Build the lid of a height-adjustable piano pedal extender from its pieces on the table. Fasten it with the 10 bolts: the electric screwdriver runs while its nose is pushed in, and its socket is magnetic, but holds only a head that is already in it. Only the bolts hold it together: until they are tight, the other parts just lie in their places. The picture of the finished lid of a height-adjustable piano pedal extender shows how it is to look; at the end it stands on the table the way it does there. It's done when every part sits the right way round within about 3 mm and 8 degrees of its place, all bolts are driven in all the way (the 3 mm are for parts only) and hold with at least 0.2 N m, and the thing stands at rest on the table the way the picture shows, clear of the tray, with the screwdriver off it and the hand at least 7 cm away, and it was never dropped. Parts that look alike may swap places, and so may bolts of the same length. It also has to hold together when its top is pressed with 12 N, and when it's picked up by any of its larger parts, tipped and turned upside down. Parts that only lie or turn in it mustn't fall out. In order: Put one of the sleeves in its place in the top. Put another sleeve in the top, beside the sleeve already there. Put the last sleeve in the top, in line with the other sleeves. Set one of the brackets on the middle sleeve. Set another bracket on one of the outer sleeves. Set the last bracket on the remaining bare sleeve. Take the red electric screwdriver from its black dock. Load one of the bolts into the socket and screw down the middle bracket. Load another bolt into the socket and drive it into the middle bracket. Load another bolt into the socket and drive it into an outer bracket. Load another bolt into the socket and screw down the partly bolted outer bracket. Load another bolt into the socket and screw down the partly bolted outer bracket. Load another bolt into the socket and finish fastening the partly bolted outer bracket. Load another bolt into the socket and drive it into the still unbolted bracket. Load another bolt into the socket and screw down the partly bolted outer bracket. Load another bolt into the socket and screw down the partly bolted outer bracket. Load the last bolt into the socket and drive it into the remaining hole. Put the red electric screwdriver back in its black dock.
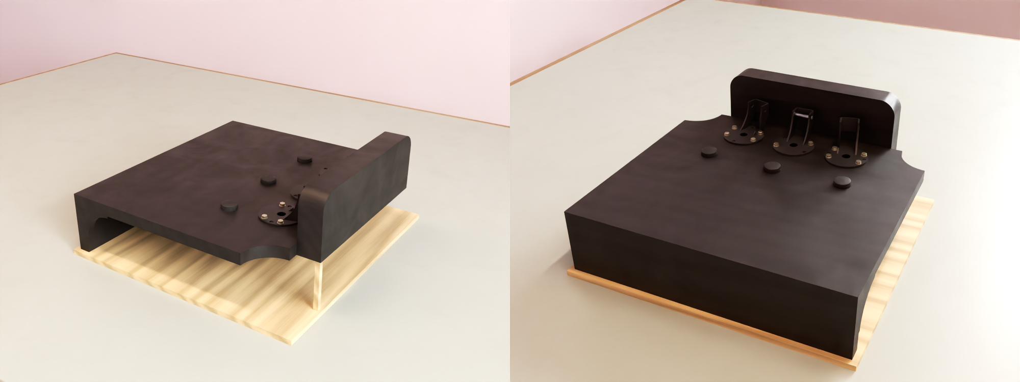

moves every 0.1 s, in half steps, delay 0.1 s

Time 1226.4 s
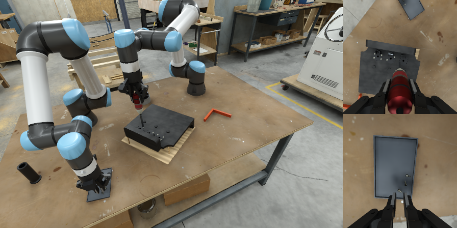C539 R415671340500600500596500527015 L453614419500600500407500538037

hold
hold
hold
hold
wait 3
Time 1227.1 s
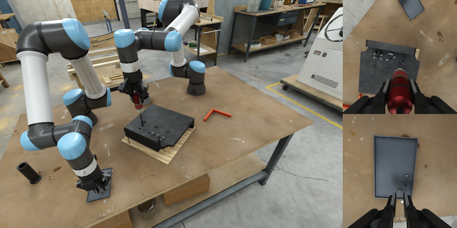C539 R415671340500600500596500527015 L453614419500600500407500538037

hold
hold
hold
hold
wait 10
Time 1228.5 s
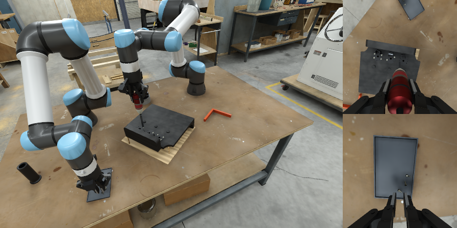C539 R415671340500600500596500527015 L453614419500600500407500538037

hold
hold
hold
hold
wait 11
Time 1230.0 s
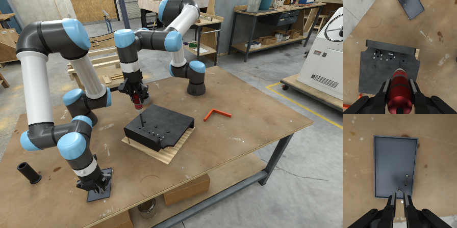C539 R415671340500600500596500527015 L453614419500600500407500538037

hold
hold
hold
hold
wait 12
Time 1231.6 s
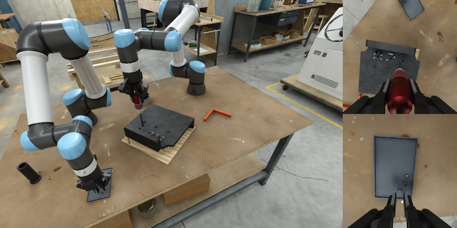C539 R415671340500600500596500527015 L453614419500600500407500538037

hold
hold
hold
hold
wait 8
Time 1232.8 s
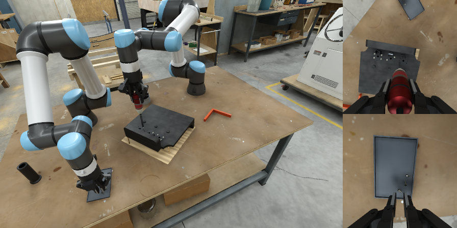C539 R415671340500600500596500527015 L453614419500600500407500538037

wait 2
R501506498500502500500
R500514500500504500500 L503500499
R500518500500504500500
R500516500500504500500 L501500498
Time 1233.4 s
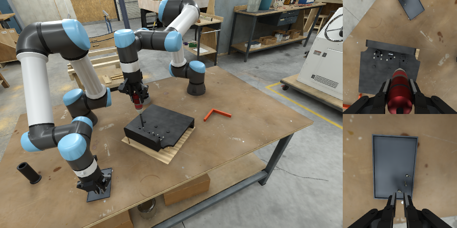C539 R415673340500600501597500525015 L453614419500600500407500538037

R500514500 L500500500
R500510500 L500502500
R500508500
R499506502 L502500501
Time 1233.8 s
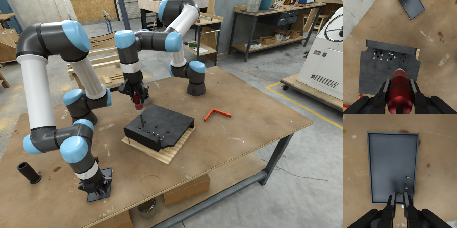C539 R415676340500600500597500524015 L453614419500600500407500538037

R499506502 L502502501
L500502500
R502502501 L500502500
hold
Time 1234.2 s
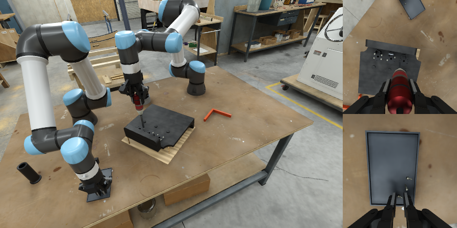C539 R415677340500600501597500524015 L453615419500600500407500538037

R500500500
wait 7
L498500499
L498496499
L496496499
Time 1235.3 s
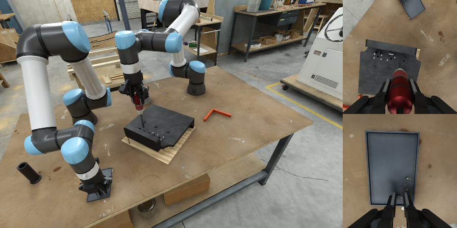C539 R416677340500600501597500524015 L453615419500600500407500538037

L498496499
L500498500
L502500501
L502502501
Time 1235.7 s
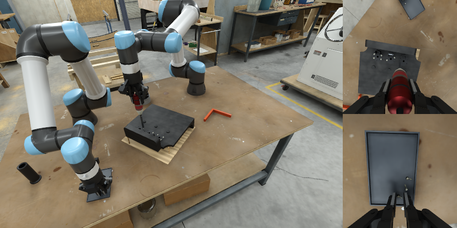C539 R416677340500600501597500524015 L453615419500600500407500538037

L500500500
hold
hold
hold
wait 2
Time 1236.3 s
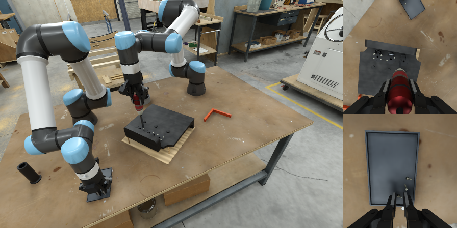C539 R416677340500600501597500524015 L453615419500600500407500538037

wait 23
R500500500500500500492 L500500500
L501502503
L501504503
L500504500
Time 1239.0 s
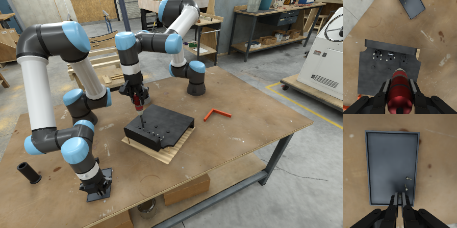C539 R416677340500600501597500524006 L453616419500600500407500538037

R496500501 L498506499
R487500502 L500508500
R480498502 L500508500
R478498503 L502508501
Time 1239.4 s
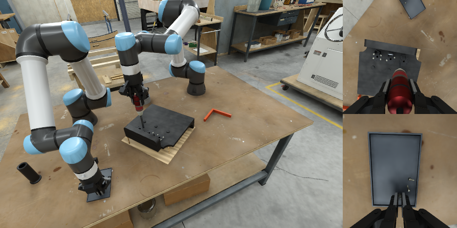C539 R413677340500600501597500524006 L453616419500600500407500538037

R480498502
R480500502
R487500502500500500509
L499506502
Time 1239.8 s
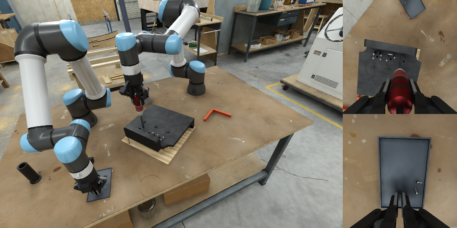C539 R409676341501600500597499524014 L453617419500600500407500538037

L497506501
L496506499
R498494499
R499484497 L499506497
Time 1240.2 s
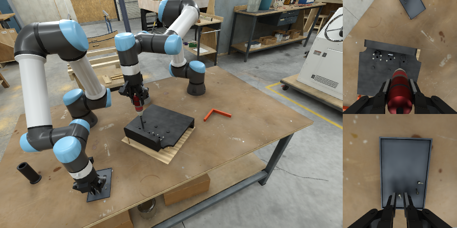C539 R409676341500600501597499524015 L452617419500600500407500538037

R501478496494500500500 L501506498500500500500
R502482494488500498500
R502488494487500496494 L502506501
R502490492491500497500 L501506503
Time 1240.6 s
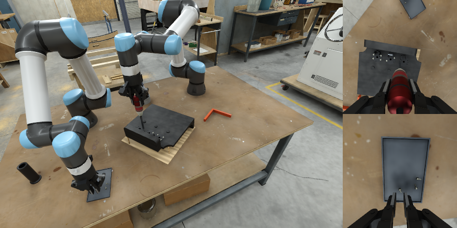C539 R409672340502600494597500524015 L453617419500600500407500538037

R502494494494500498500 L501506503
hold
R500500500
hold
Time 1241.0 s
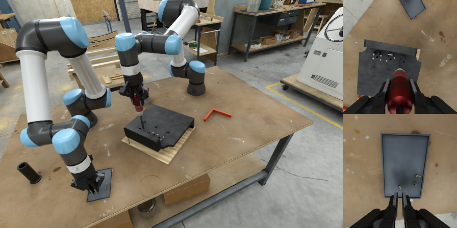C539 R410671339503600491597499524009 L453617419500600499407500538037

hold
hold
hold
hold
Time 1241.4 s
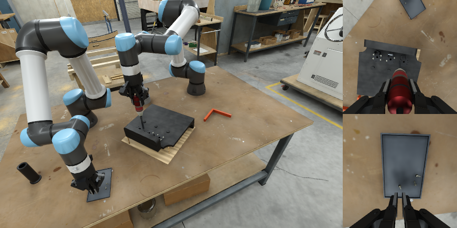C539 R410671339503600491597499524009 L453617419500600499407500538037

hold
hold
hold
hold
